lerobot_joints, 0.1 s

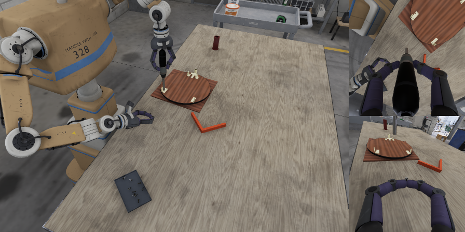R joints 37 46 -76 108 -7 -6 128, 398 -59 86, 43 82 -38, 90 -40 14, 0, tips 0 -7 129, 0 5 130. L joints 126 1 -112 86 -70 34 37, 405 77 268, 3 -2 -100, 74 67 1, 24, tips 0 19 146, 0 -21 146. Torso joints 486. Base. Camera 761 -697 824, -25 65 -71, 93 37 1
{"right_j1.pos": 37.3, "right_j2.pos": 45.8, "right_j3.pos": -75.8, "right_j4.pos": 107.6, "right_j5.pos": -7.1, "right_j6.pos": -5.9, "right_j7.pos": 128.3, "right_grip.pos": 0, "right_thumb_x.pos": 0.0, "right_thumb_y.pos": -7.2, "right_thumb_z.pos": 129.5, "right_index_x.pos": 0.0, "right_index_y.pos": 5.4, "right_index_z.pos": 130.3, "left_j1.pos": 125.8, "left_j2.pos": 1.3, "left_j3.pos": -112.0, "left_j4.pos": 85.9, "left_j5.pos": -70.0, "left_j6.pos": 34.2, "left_j7.pos": 36.7, "left_grip.pos": 19, "left_thumb_x.pos": 0.0, "left_thumb_y.pos": 19.5, "left_thumb_z.pos": 145.5, "left_index_x.pos": 0.0, "left_index_y.pos": -20.9, "left_index_z.pos": 146.2, "t1.pos": 486.2, "forward.pos": 0.0, "left.pos": 0.0, "turn_left.pos": 0.0}

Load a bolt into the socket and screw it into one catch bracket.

{"right_j1.pos": 32.4, "right_j2.pos": 38.7, "right_j3.pos": -76.9, "right_j4.pos": 103.4, "right_j5.pos": 2.8, "right_j6.pos": -2.7, "right_j7.pos": 124.8, "right_grip.pos": 0, "right_thumb_x.pos": 0.0, "right_thumb_y.pos": -5.1, "right_thumb_z.pos": 128.4, "right_index_x.pos": 0.0, "right_index_y.pos": 0.4, "right_index_z.pos": 127.7, "left_j1.pos": 125.9, "left_j2.pos": 1.3, "left_j3.pos": -112.0, "left_j4.pos": 85.8, "left_j5.pos": -70.1, "left_j6.pos": 34.3, "left_j7.pos": 36.6, "left_grip.pos": 7, "left_thumb_x.pos": 0.0, "left_thumb_y.pos": -4.3, "left_thumb_z.pos": 134.6, "left_index_x.pos": 0.0, "left_index_y.pos": 14.8, "left_index_z.pos": 128.3, "t1.pos": 486.0, "forward.pos": 0.0, "left.pos": 0.0, "turn_left.pos": 0.0}
